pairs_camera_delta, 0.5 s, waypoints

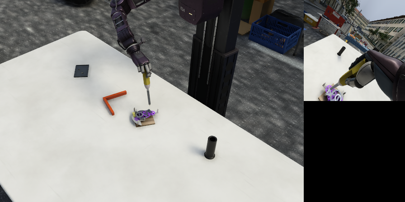R -21 -121 1531, 22 86 45, 50 30 -81, 21, tips 13 12 104, 20 45 105, 5 47 105, -8 36 47, -18 35 42. Base. Camera 1164, 1 -75 -66

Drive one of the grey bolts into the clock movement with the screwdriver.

position x=-3 y=+0 z=+6 rotation rx=+0.0 ry=-0.3 rz=-0.4 grip=-15 thumb thumb_x=+1 thumb_y=+13 thumb_z=-2 index index_x=-1 index_y=-4 index_z=-2 middle middle_x=+0 middle_y=-8 middle_z=-4 ring ring_x=+0 ring_y=+0 ring_z=+0 little little_x=+0 little_y=-1 little_z=+1 | base forward=+0 left=+0 turn_left=+0.0
